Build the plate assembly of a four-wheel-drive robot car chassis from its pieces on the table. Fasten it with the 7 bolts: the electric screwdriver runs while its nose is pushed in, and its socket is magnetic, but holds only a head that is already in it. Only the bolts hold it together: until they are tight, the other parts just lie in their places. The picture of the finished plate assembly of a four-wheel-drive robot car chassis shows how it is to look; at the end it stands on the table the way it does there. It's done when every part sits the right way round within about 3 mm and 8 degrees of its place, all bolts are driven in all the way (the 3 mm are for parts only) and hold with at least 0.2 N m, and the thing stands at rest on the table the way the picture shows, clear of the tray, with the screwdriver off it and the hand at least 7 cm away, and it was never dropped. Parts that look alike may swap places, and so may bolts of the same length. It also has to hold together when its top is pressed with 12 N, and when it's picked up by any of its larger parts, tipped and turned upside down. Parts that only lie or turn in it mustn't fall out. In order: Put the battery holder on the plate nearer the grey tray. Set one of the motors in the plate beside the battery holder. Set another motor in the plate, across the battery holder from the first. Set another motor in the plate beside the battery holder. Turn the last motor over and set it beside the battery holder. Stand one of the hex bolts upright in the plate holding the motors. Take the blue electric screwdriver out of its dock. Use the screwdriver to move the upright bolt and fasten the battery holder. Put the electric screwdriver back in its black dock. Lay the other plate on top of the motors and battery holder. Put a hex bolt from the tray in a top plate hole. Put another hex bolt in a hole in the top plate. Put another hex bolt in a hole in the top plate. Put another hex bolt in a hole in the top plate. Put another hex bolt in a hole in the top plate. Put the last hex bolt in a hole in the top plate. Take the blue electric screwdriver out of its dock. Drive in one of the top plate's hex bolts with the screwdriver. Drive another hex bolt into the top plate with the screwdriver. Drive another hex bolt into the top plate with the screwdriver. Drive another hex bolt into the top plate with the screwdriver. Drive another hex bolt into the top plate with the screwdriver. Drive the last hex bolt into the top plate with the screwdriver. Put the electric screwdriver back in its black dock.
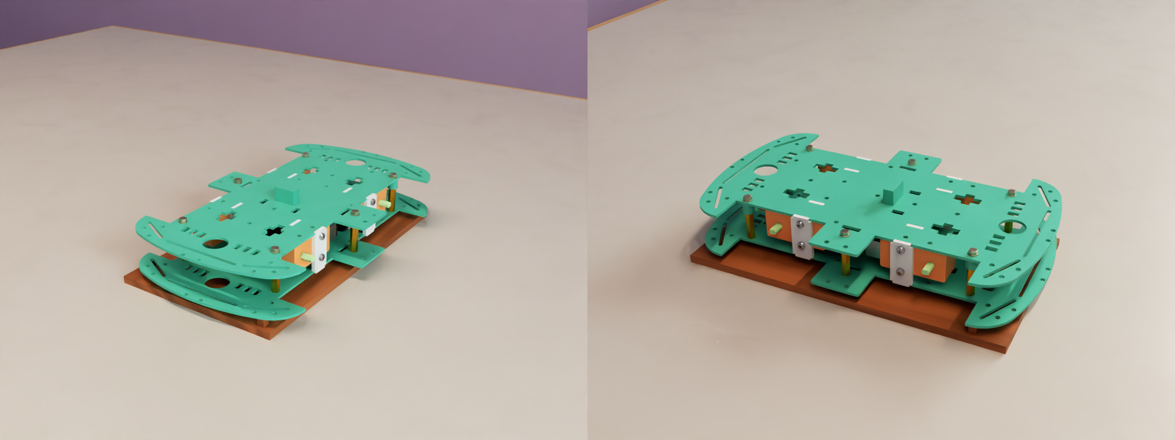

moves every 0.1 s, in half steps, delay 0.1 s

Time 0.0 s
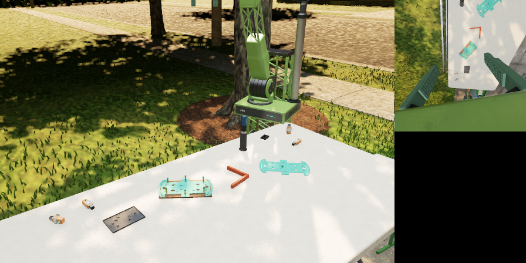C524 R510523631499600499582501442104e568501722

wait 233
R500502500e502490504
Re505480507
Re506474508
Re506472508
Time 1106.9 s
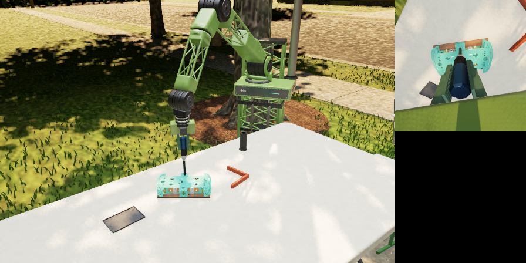C524 R483678588500600500600500510028e522526650

R500502500
R500504500
R500506500
R500508500
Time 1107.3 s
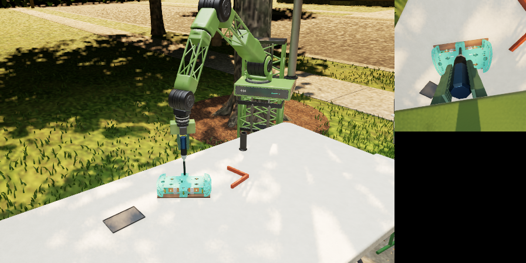C524 R483678588500600500600500510028e522526650

R500510500
hold
R500508500
R500508500
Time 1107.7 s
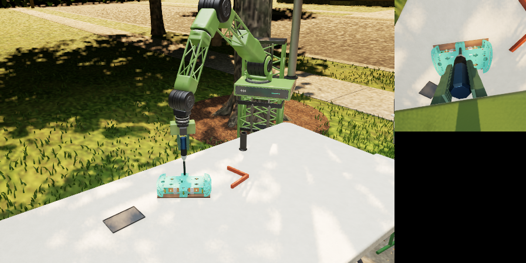C524 R483678588500600500599500511028e522526649

R500510500
hold
hold
hold
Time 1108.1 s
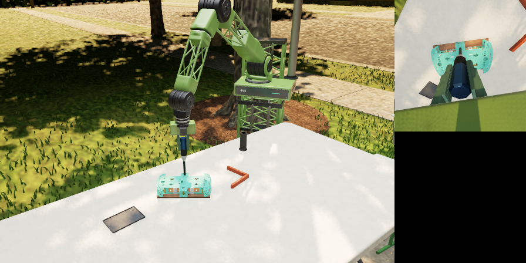C524 R483679588500600500600500510028e522526649

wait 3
R500506500
R500504500
R500500500
R500500500
R500500500
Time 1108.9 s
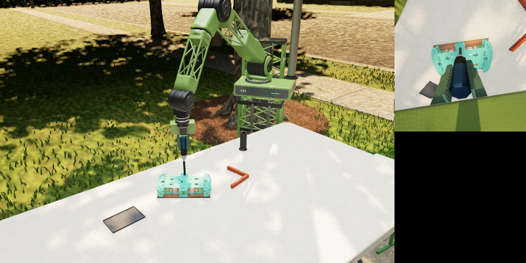C524 R483678588500600500600500510028e522526650

hold
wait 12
R503500500500500503500
R516502500501500514500
R533502499503500527500
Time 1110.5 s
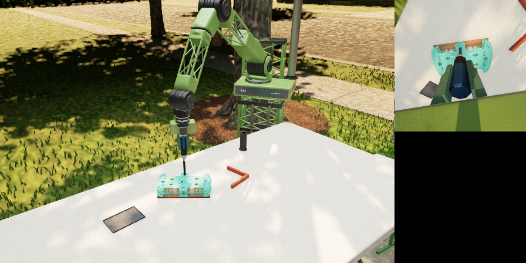C524 R484678588497600500599502510028e525524649

R540502497502500531500
R538506499502500528500
R535506499501500523500
R534508501503500524500
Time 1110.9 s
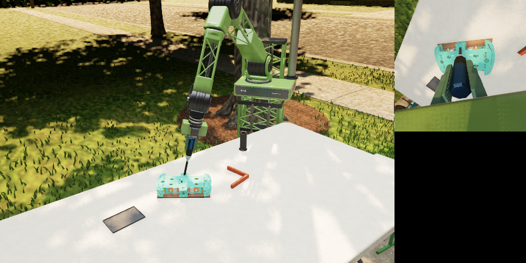C524 R491679587474596502596526510028e538522644

R534508498503500524500
R525506498500500516500
R514502499
R506494500
